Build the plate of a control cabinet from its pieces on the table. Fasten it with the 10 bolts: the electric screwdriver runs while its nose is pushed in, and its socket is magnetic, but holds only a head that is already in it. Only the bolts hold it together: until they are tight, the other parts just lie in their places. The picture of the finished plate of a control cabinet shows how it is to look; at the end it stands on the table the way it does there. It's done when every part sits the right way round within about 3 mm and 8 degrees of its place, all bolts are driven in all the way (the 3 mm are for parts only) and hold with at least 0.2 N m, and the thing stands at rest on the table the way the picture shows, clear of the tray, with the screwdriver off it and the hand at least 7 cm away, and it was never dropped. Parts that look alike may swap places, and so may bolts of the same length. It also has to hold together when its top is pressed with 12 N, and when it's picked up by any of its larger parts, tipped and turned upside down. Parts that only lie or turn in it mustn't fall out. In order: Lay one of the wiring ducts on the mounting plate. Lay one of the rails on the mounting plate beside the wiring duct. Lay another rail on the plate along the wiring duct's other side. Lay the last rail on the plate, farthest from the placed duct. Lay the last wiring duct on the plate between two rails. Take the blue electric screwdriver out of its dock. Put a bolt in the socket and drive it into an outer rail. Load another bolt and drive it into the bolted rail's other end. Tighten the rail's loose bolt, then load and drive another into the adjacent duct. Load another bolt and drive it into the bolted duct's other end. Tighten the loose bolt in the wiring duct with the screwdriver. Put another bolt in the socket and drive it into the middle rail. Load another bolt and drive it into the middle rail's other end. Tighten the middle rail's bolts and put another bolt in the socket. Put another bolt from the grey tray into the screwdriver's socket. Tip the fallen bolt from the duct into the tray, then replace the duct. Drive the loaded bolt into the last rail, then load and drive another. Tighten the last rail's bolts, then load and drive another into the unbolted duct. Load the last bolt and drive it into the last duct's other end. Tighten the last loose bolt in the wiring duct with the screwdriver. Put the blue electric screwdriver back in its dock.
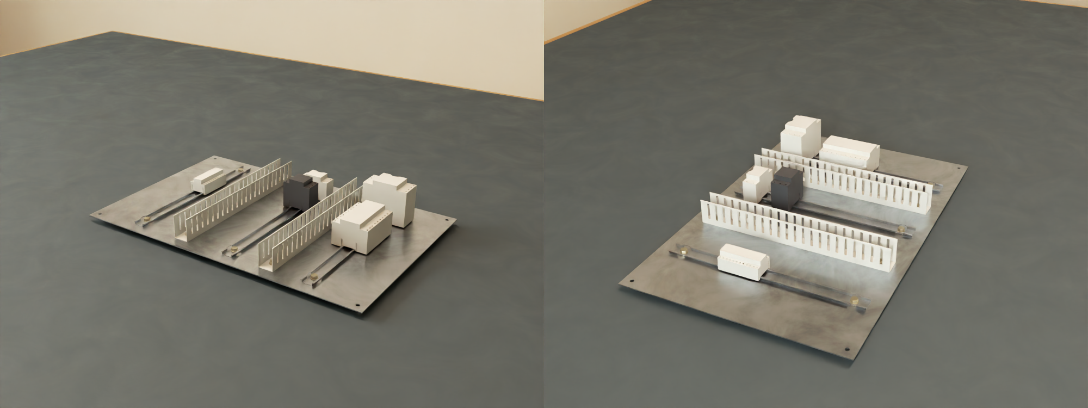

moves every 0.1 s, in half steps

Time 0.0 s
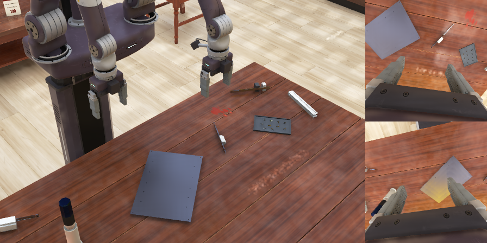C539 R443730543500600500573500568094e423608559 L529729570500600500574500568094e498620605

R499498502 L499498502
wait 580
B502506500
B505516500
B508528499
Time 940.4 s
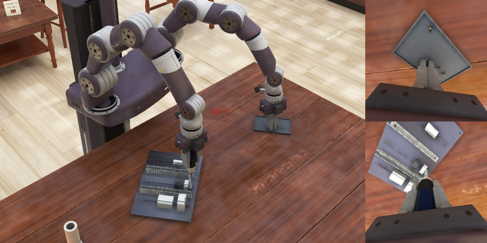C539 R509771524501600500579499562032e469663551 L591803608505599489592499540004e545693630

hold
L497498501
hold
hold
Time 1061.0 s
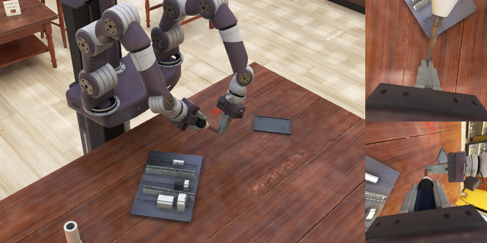C539 R517758561555571543556430544032e456658557 L537782576468591475438500578002e526673618

R496494500
R496494500
hold
hold
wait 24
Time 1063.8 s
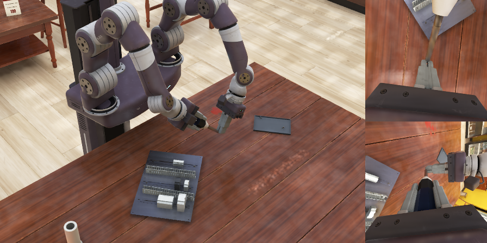C539 R517758560556571543555429544032e455658557 L536782576467591475438500578002e526673618

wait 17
L499502502501500498514
L499502502501500498511
hold
hold
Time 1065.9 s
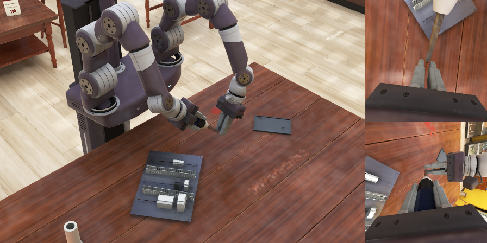C539 R517757560556571544555429544032e455658557 L536782576468591475438500578013e526673617

R497494501
R494490499 L501500503
R487486491 L504504505
R473480478499500502500 L507504508504500497505
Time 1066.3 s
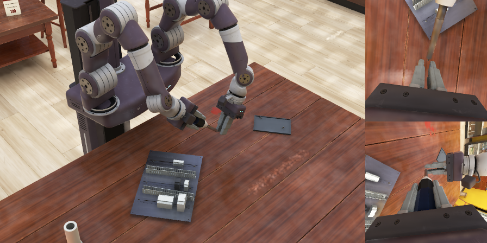C539 R516756560556571544555429544032e454657557 L537783577468591475438500578013e526673617

R458480463495498504500 L508498511511502492508
R443484446491498509500 L508488511518502487500
R432490433488498514500 L506480510524502481506
R424496422486498517500 L505472507522502476500
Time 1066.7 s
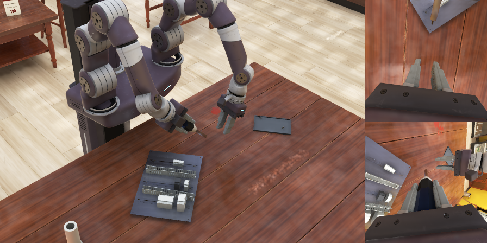C539 R505753549551576541559435548032e448654557 L539781579476596486439496579027e523671616

R422502418485498519500 L504466505520502472505
R423500419482498520500 L504468505518500471500
R422498421481500522500 L504472505513498473500
R423496419480502523500 L504480505506500481500
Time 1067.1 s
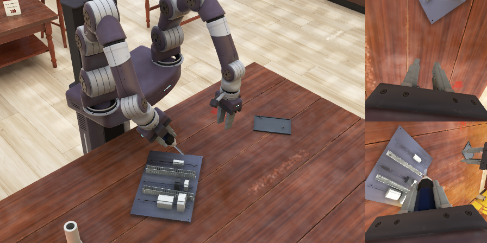C539 R488753532539586532566450555032e443652554 L540775579495600498438498578032e515665616

R422496418479504525500 L504486502504500489500
R422498418478504527500
R420498417478504527500 L500496500501500498505
R418496416477506529500 L499498502
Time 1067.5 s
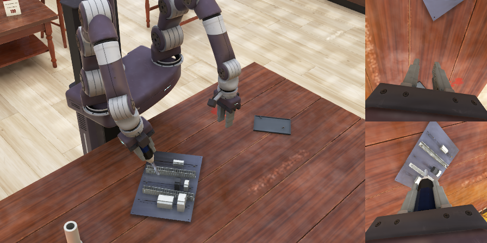C539 R474753517525595520574468559032e439652552 L540774579500600500438500578032e513664616

R419496419477508529500 L498498504500500500497
R424496422478508527500
R435498432482508524500
R454496452486506517500
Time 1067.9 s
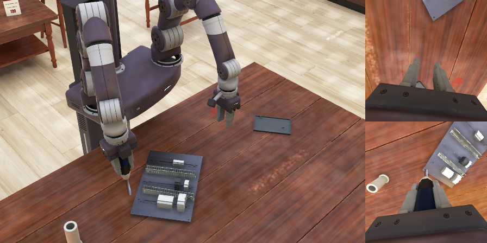C539 R457753500507600505581491558032e438653548 L540773579500600500438500578034e513664616

R472494471490502510500
R488494489494500506500 L501498503
hold
hold
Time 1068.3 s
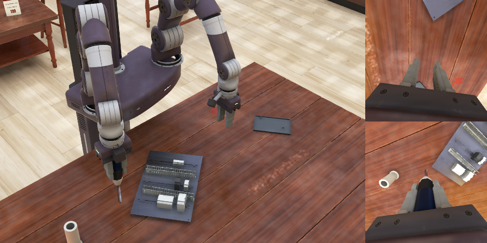C539 R452753494500600500583500556032e438653547 L540773579500600500438500578034e513664616

hold
hold
hold
B500500494
B500500481
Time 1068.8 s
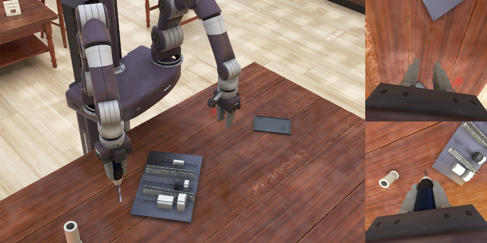C539 R452753494500600500583500556032e437653547 L540773579500600500438500579034e513664616

B500500464
B500500449
B500500438
B500500432
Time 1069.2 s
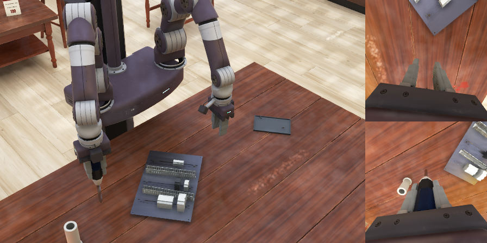C539 R434753494500600500590500544032e427653549 L533773566500600500450500586034e511664607

B500500431
B500500436
B500500446
B499500461
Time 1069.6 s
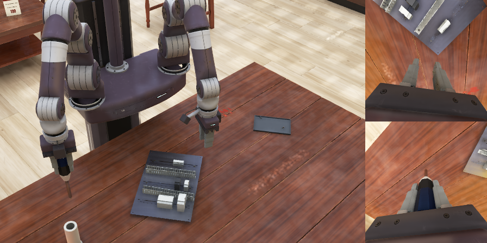C539 R412753498500600500596500528032e413653554 L522773552500600500465500594034e507664595

B499500478
hold
hold
R501496503
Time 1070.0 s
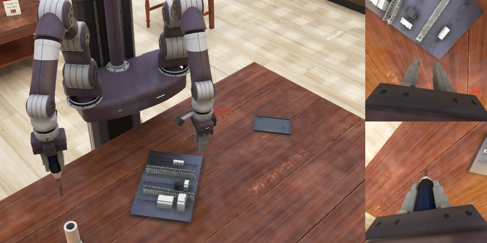C539 R405753501500600500597500523032e410653555 L518773549500600500470500595034e506664592

hold
hold
hold
hold
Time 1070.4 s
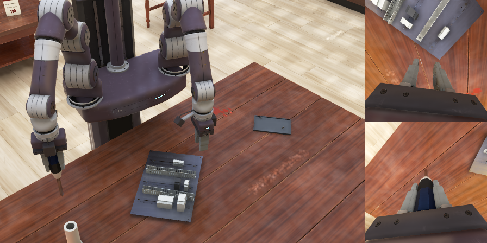C539 R405753501500600500597500523032e410653555 L518773549500600500470500595034e506664593

hold
hold
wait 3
L492502498501502498500
L481506489501506498500
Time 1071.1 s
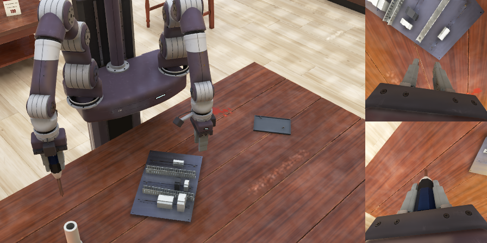C539 R405753501500600500597500523032e410653555 L517774548501600500471500596034e505664592

L462512477500514496500
L448518467502520492500
L434522459503524490500
L425526454502526488500
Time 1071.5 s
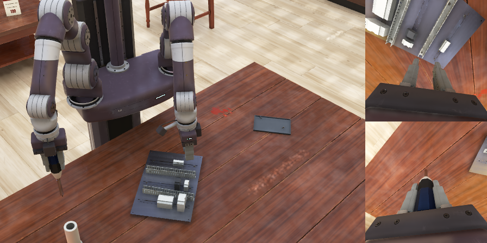C539 R405753501500600500597500523032e410653555 L505778540507600502486499599034e499668586

L420528454501526487500
L420530454500528488500
L419528453498528487500
L418528450495526488500
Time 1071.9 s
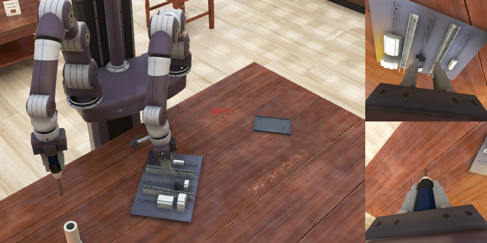C539 R405753501500600500597500523032e410653555 L490784531517599501503499600034e486677578

L423526453495524488500
L432522458497522489500
L449516468495516493500
L468510480496512495500
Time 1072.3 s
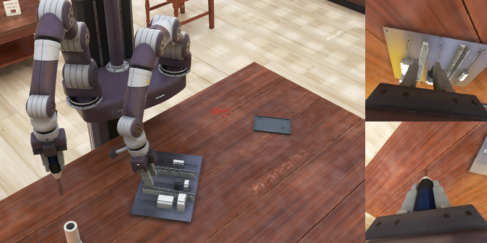C539 R405753500500600500597500523032e411653555 L475789521525597495519500598034e475686573

L485504490
hold
hold
hold
hold
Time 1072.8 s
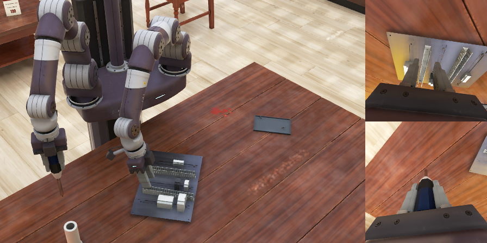C539 R405753501500600500597500523032e411653555 L473790520525597494521501598034e474687572

hold
hold
hold
hold
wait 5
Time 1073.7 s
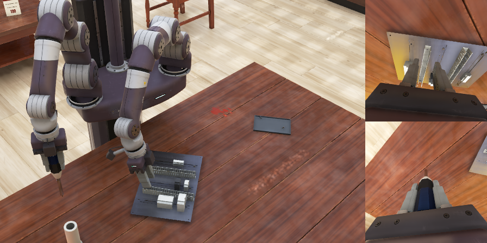C539 R405753501500600500597500523032e411653555 L473790520525597494521501598034e474687572

hold
hold
hold
hold
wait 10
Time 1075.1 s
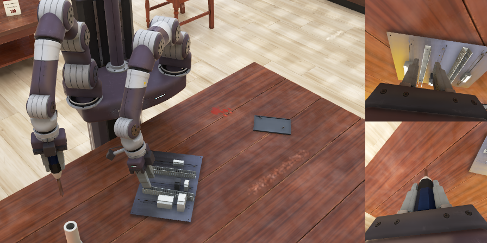C539 R405753501500600500597500523032e411653555 L473790520525597494521501598034e474687572

hold
hold
hold
hold
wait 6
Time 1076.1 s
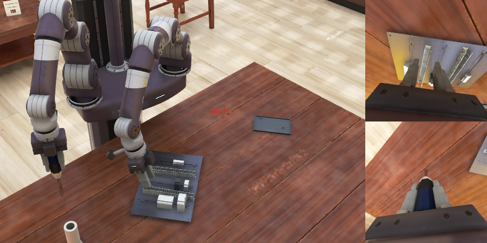C539 R405753501500600500597500523032e411653555 L473790520525597494521501598034e474687572

hold
hold
hold
hold
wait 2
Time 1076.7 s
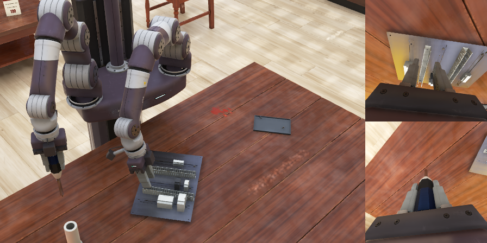C539 R405753501500600500597500523032e411653555 L473790520525597494521501598034e474687572

hold
hold
hold
hold
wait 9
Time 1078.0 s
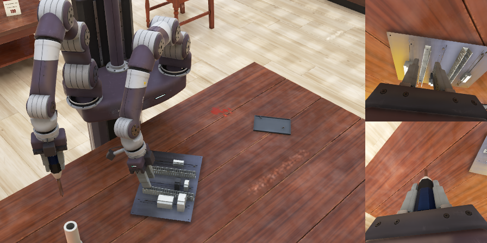C539 R405753501500600500597500523032e411653555 L473790520525597494521501598034e474687572

hold
hold
hold
hold
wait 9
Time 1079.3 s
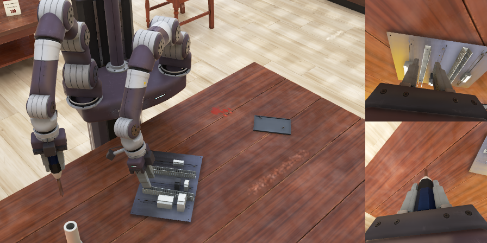C539 R405753501500600500597500523032e411653555 L473790520525597494521501598034e474687572

hold
hold
hold
hold
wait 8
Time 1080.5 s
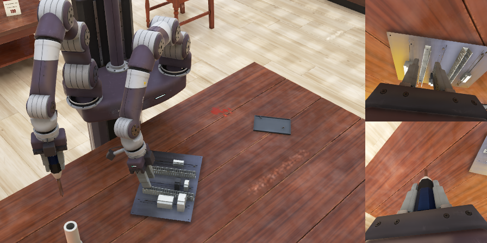C539 R405753501500600500597500523032e411653555 L473790520525597494521501598034e474687572

hold
hold
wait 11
L501504503
L504514500
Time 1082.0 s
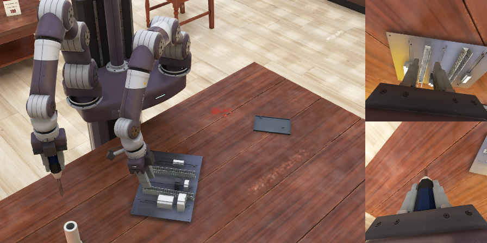C539 R405753501500600500597500523032e411653555 L473790520525597494521501598034e474688572

L509528500
L512540500
L512538500
L509530500
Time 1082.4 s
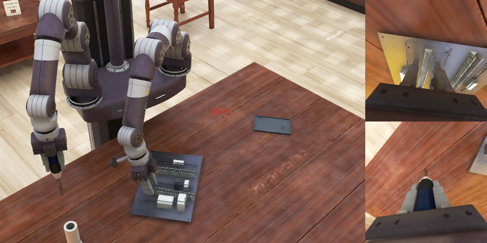C539 R405753500500600500597500523032e411653555 L476798519525597494521500598034e474693570

L506518501
L504510502
L501504503
hold
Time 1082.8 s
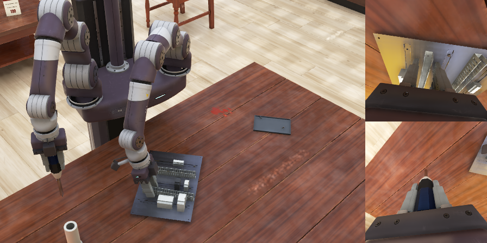C539 R405753501500600500597500523032e411653555 L476801519525597494521500598034e475695569

hold
L501498503500500500474
hold
hold
hold
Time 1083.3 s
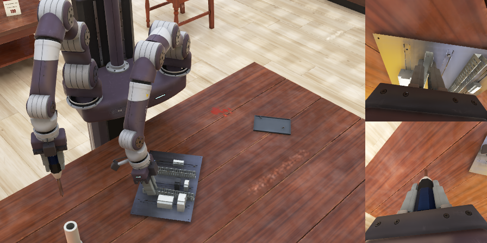C539 R405753501500600500597500523032e411653555 L476801519525597494521500598015e474695569

hold
hold
hold
hold
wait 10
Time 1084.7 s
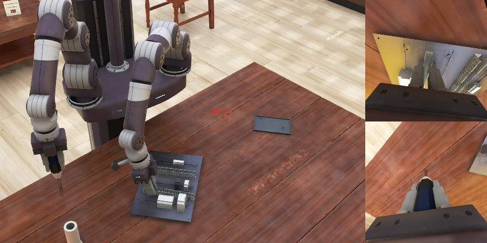C539 R405753501500600500597500523032e410653555 L476801519525597494521500598015e474695569

hold
hold
hold
hold
hold
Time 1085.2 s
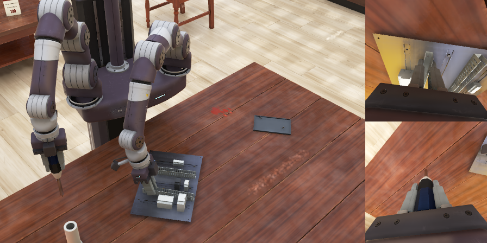C539 R405753501500600500597500523032e410653555 L476801519525597494521500598015e474695569

hold
hold
hold
hold
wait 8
